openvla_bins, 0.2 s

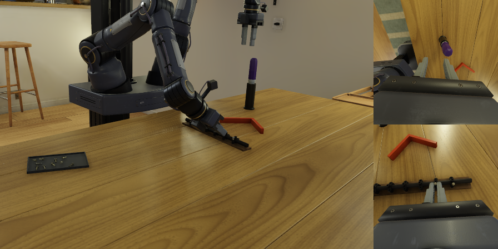R 110 21 1150, 59 49 64, 59 27 -76, 6. L 261 -350 1531, -6 95 30, 58 28 -76, 38. Base. Camera 397, 5 -95 -30

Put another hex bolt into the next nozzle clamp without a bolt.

128 131 129 128 128 128 0 128 128 128 128 128 128 89 128 128 128
